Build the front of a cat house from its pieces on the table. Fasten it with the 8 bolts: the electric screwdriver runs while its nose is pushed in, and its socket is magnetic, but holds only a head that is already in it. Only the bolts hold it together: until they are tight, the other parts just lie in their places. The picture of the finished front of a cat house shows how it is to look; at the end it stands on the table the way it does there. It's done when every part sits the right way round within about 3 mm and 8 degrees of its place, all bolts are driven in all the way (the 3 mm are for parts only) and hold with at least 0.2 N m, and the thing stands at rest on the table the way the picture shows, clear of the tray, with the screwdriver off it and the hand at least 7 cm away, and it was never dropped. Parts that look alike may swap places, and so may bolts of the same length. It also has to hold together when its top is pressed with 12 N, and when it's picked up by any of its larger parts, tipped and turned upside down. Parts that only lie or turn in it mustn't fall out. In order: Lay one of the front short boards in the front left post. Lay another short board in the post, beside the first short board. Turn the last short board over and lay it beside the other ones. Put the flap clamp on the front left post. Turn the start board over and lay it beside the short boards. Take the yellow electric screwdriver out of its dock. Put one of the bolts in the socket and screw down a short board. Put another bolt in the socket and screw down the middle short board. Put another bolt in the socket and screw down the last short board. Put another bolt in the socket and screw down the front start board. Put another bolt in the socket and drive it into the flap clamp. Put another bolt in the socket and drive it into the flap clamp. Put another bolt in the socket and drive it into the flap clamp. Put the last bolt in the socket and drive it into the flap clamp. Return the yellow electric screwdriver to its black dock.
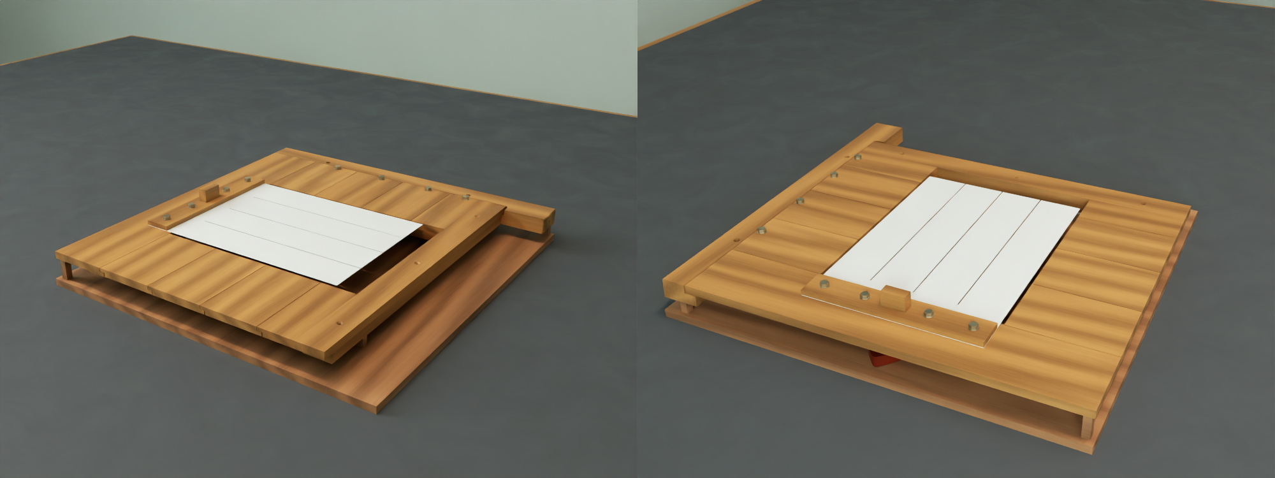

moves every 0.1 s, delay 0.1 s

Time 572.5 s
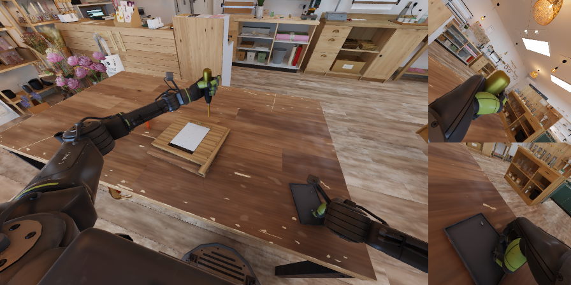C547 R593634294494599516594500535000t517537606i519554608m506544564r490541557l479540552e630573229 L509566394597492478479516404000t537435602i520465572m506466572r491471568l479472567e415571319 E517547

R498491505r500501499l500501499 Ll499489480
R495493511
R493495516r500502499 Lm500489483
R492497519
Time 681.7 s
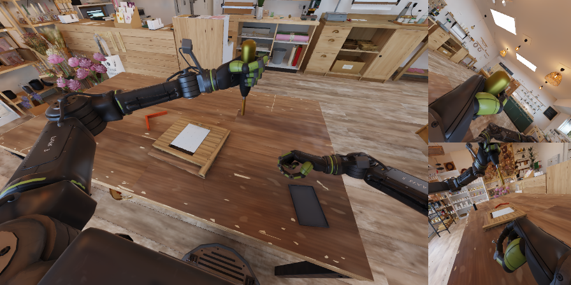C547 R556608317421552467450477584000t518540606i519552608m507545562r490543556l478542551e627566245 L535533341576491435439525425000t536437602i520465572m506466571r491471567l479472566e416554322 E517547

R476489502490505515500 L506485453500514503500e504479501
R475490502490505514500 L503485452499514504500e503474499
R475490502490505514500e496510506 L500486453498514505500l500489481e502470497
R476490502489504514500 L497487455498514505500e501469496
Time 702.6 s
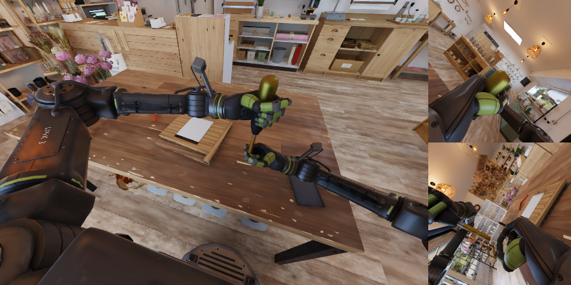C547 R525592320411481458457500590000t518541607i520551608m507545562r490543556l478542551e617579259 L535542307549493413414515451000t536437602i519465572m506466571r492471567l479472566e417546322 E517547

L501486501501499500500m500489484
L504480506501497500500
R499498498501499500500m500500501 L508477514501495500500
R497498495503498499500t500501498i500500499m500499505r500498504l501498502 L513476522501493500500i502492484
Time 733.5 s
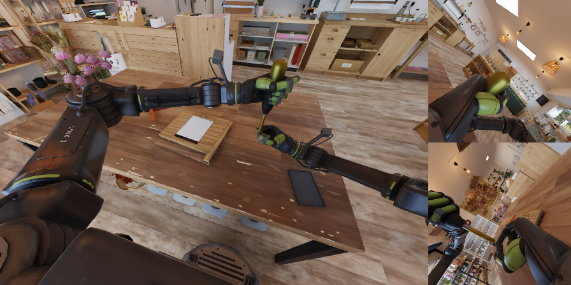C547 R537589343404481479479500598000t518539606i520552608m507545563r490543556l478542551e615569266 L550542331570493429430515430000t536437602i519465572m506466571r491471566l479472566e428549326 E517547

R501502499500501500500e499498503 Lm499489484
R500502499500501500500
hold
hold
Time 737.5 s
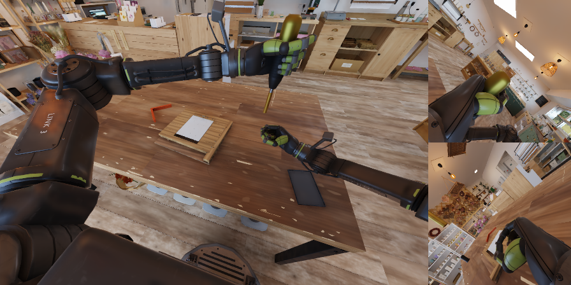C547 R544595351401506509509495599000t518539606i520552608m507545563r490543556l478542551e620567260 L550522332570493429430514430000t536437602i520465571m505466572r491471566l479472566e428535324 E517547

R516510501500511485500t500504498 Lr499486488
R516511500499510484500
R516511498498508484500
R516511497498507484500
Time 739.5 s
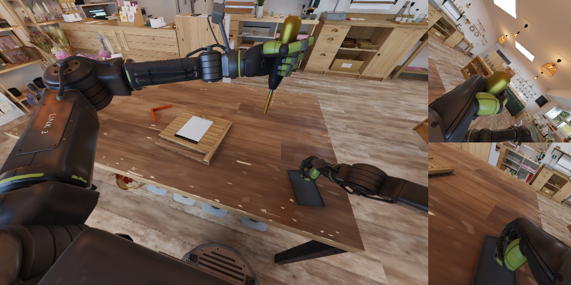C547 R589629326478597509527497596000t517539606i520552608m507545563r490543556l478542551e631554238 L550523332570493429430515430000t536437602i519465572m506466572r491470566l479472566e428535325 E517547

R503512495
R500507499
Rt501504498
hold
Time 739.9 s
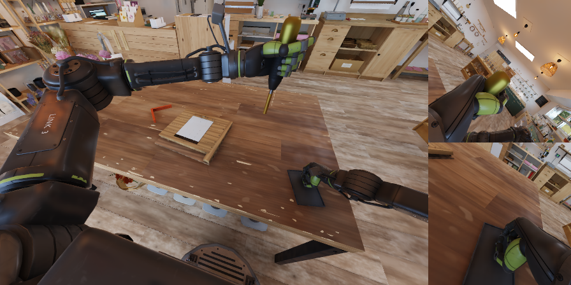C547 R591635323483599505526500597000t517539606i520552608m507545563r490543556l478542551e631555238 L550523332570493429430514430000t536437602i519465572m506466572r491470566l479472566e428535325 E517547

hold
Li502491486
hold
R499499499t500502499i500498499
Rt500501500i500499500
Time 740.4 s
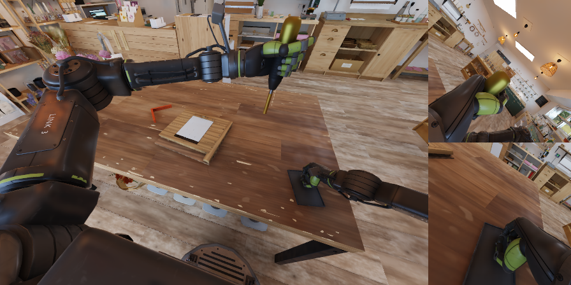C547 R591635323483598505526500597000t517539606i520552608m507545563r490543556l478542551e631555238 L550523332570493429430515430000t536437602i520465572m506466572r491471566l479472566e428535325 E517547

Rt500498500i500502500
Rt500496500i500504500 Lm499489484
Rt500495500i500505500 Li501491485
Rt500497500i499506500m500499505r500498504l501498502
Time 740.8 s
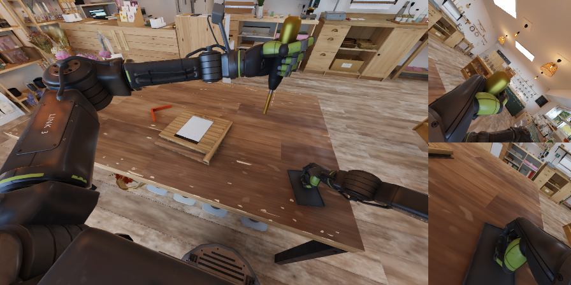C547 R591636323483598505526500597000t517538606i519553608m507545563r490543556l478542551e631556238 L550523332570493429430515430000t536437602i520465572m505466572r491471566l479472566e428535325 E517547

Rm500499506r500499503l501497503 Lm500489484
Rm500500506r500498507l500499504
R499497499m500500506r500500504l500499503
R500494499m500500505r500500504
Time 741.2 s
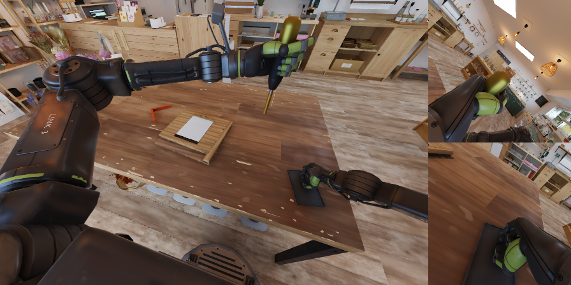C547 R591636323483598505526500597002t517535606i518559608m507544568r490541560l479539554e631556238 L550523332570493429430515430000t536437602i519465572m505466572r491471566l479472566e428535325 E517547

R502490498t500502500i500498499m500499504r500499504l501500504
R505487497t501504498i501496498m499500500r500499501l500500502
R508487497t501504498m500500497r500500497l500501499
R508490497t500503499i500497499m500500497r500500497l501500497
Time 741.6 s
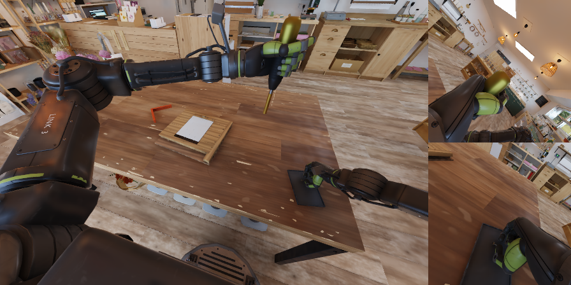C547 R593632323483598505526500597000t518536606i519558607m506543573r490540565l479539558e631554236 L550523332570493429430515430000t536437602i519465572m505466572r491471566l479472566e428535325 E517547

R505494497t500502500m500500497r500500497l501501498
R502497499t500502500m500500497r500500497l501501498
Rt500498502i500502502m500500502r500500504l500500504
Rm500501504
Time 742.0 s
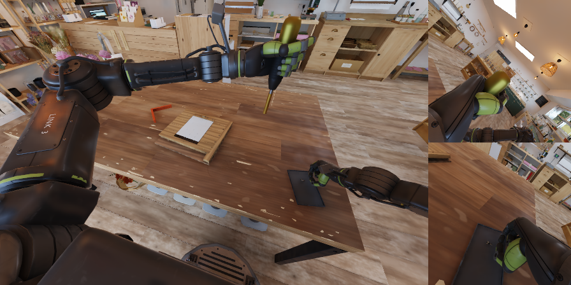C547 R595630322483598505526500597000t518540605i519555606m506544569r490540561l479540555e632553234 L550523332570493429430515430000t536437602i519465572m505466572r491471566l479472566e428535325 E517547

hold
Rm500500502
Lm501489484
Rm500499501
Rm500500501
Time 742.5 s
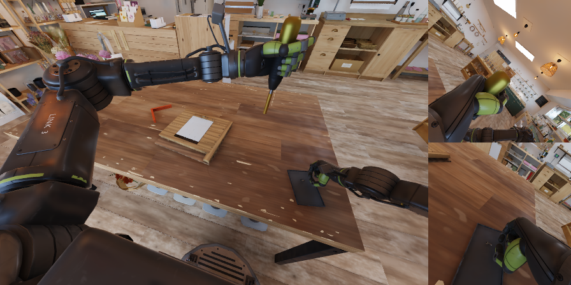C547 R595630322483598505526500597000t518537607i519557608m506544574r490540566l479540559e632553234 L550523332570493429430515430000t536437602i519465572m506466572r491471566l479472566e428535325 E517547

Lm500489484
Ll499489480
hold
Li502492484
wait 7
Ll500489480
hold
Li501491485r498486488
hold
hold
hold
hold
hold
hold
Li502491486
hold
hold
Lm499489484
hold
hold
Lm500489484
hold
hold
hold
Li501491486
hold
hold
hold
hold
hold
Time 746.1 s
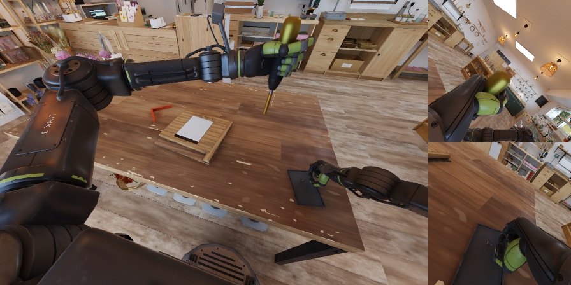C547 R595630322483598505526500597000t518537607i519557608m506544574r490540566l479540559e632553234 L550523332570493429430515430000t536437602i519465572m505466572r491471566l479472566e428535325 E517547

hold
Li501491485m501489484
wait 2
R496501500500498499500 Lm500489484
R493505501501494499500
R491509501501493499500
R491510501500494500500
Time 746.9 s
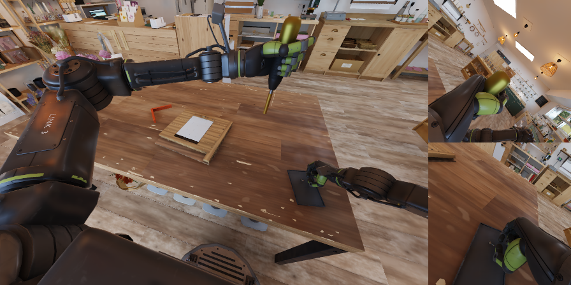C547 R594632322484599504521499598000t518537607i519557608m506544574r490540566l479540559e632553235 L550523332570493429430515430000t536437602i519465572m506466572r491471566l479472566e428535325 E517547

R494508500500496500500
R497505500 Li502492485
R499502499
hold
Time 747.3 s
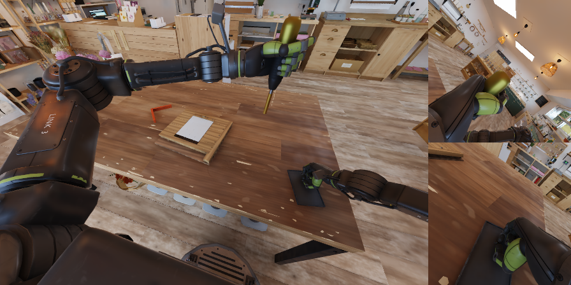C547 R592635323484599503516499599000t518537607i519557608m506544574r490540566l479540559e631555237 L550523332570493429430514430000t536437602i520465572m506466572r491471566l479472566e428535325 E517547

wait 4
R499499500
R499500500 Li502492484
hold
R499500499
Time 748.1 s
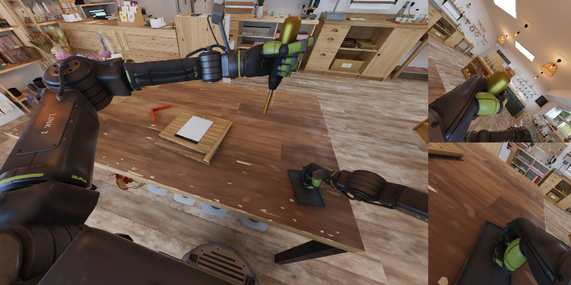C547 R592636323484599503516499599000t518537607i519557608m506544574r490540566l479540559e631555237 L550523332570493429430515430000t536437602i520465572m506466572r491471566l479472566e428535325 E517547

R499501499
R499501499 Li501491485
R499501499
Rt500503500i500496500
Rt500504500i500495500 L499499499
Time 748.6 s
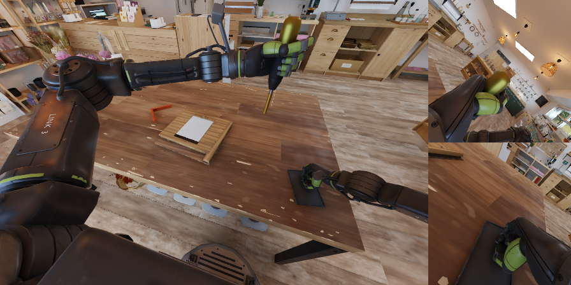C547 R592636323484599504516499599000t518537606i519557608m506544574r490540566l479540559e631555237 L550523332570493429430515430000t536437603i520465571m506466572r491470566l479472566e428535325 E517547

R499501499i500495500
Rt499503500 Lr499486488l500489479
Rt500500499i500499499
Rt501503498i501497498m500500498r500500498l500500498
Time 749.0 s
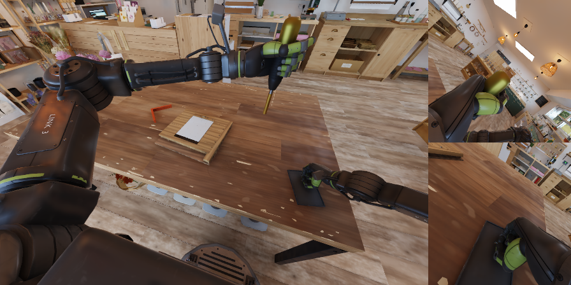C547 R592636323484599504516499599000t518540606i519553608m506544574r490540566l479540559e631555237 L550523332570493429430515430000t536437603i520465571m506466572r491470566l479472566e428536325 E517547

Ri501496497m500500497r500500497
Rm500500497l501500497
Rt500503498m500500497r500500497 Lm499489484
Rm500500497r500500497l501500498e500529487
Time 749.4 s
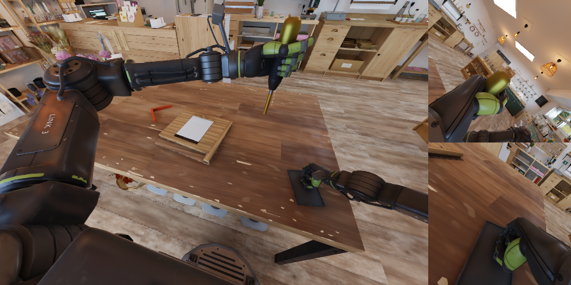C547 R592636323484599504516499599000t518540606i519553607m507544571r490540563l479540557e631555237 L550523332570493429430515430000t536437603i520465571m506466572r492470566l479472566e428536325 E517547

Rm500500497l500500498
Rt500503499m500500497r500500497l500500498 Lm500489484
R500499498m500500497l500500498
R499496499m500500497r500501497l500501498 Lr498486488l500489480
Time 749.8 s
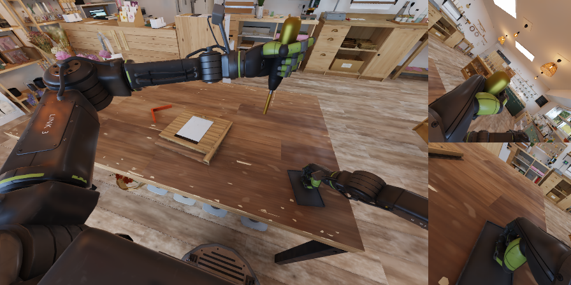C547 R592636323484599504516499599000t518540605i519553607m507544568r490540560l479540555e631563234 L550523332570493429430515430000t536437603i520465571m505466572r492470566l479472566e428536325 E517547

R497491501501500501500m500500497l500501498
R493484504502500504500 Li501491486
R487479509503500508500m500501498r499501499l500501499
R481476514505500511500l500501499
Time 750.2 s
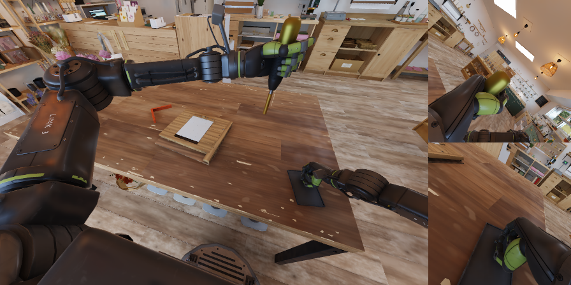C547 R590633324481598505516498599000t518540606i519553607m507544564r491541557l479541552e631562233 L550523332570493429430514430000t536437603i520465571m505466572r491470566l479472566e428536325 E517547

R477477518506500514500r499501499
R474479519506500517500r500501499
R473481518506500518500
R473481516506500517500r500501499
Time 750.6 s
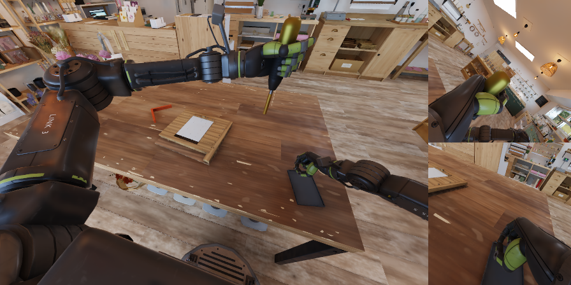C547 R581624331462592512517494598000t518540606i519553607m507545563r490542556l478542551e631562236 L550523332570493429430515430000t536437603i519465572m505466572r491470566l479472566e428536325 E517547

R474482515505500517500
R474482514504500518500
R474483512504499519500 Lm501489484
R475483510504498518500
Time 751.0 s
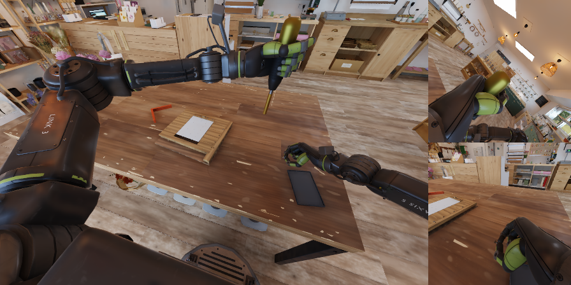C547 R569616338439577518519492598000t518540606i519553607m507545563r490543556l478542551e629564240 L550523332570493429430515430000t536437603i519465572m505466572r491470566l479472566e428536325 E517547

R476484509503498518500
R477484508503498518500
R478485507503498518500 Li502491485m500489484
R478485505502498518500
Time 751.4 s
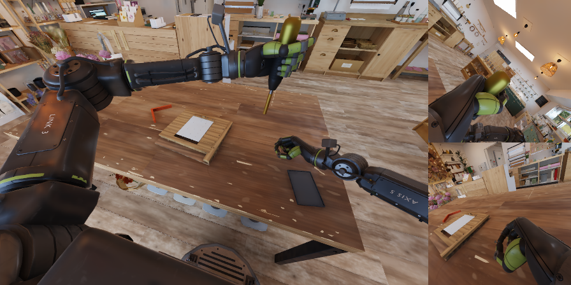C547 R558608343420557519518492598000t518540606i519553607m507545563r490543556l478542551e627566245 L550523332570493429430515430000t536437602i519465572m506466572r491470566l479472566e428536325 E517547

R479485503501497518500
R479485503501496518500
R481487502501496519500e480548499 Ll499489480
R483488501501496518500
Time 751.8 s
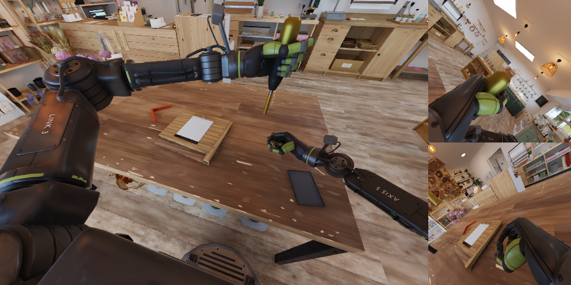C547 R548602345407534516515495599000t518540606i519553607m507545563r490543556l478542551e623581245 L550523332570493429430515430000t536437602i520465572m506466572r491470566l479472566e428536325 E517547

R485489499501496518500e474543499
R485488499501495518500e470541500
R487493498500495518500
R488494498500494517500e467534502
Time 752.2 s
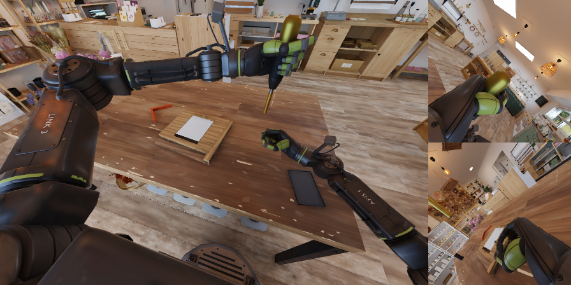C547 R542595345401508510510498600000t518540606i519553607m507545563r490543556l478542551e612599244 L550522332570493429430515430000t536437602i520465572m506466572r491470566l479472566e428535325 E517547

R490495497500495515500 Ll500489480
R492495497500496513500e471524501 Li501491485
R495494498500497509500
R497495498500498505500e487509502
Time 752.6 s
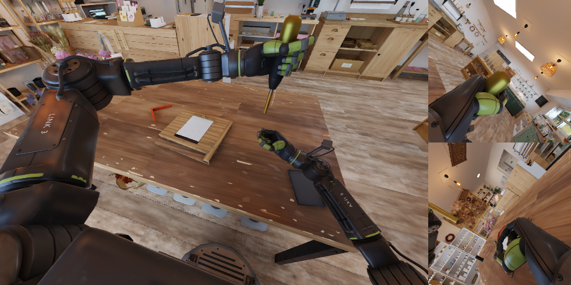C547 R538592344401485503503499600000t518540606i519553607m507545563r490543556l478542551e600611245 L550522332570493429430515430000t536437602i520465572m506466572r491470566l479472566e428535324 E517547

R499495499
Lm499489484
hold
hold
